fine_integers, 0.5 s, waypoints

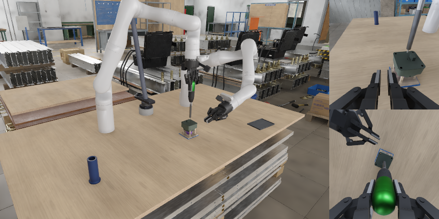R 409 8 293, 3 2 -100, 34 -94 -1, 32. L 483 83 106, -16 -91 -38, -99 17 0, 12. Camera 1219 -855 645, -71 59 -38, 64 77 1
40904,769,29263,-30763,-5402,-552,3221,48272,8252,10600,13326,-15867,9016,1200

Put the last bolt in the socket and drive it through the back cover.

40391,1061,28764,-30911,-5433,-357,2285,45171,8827,10563,13309,-15854,9002,1200
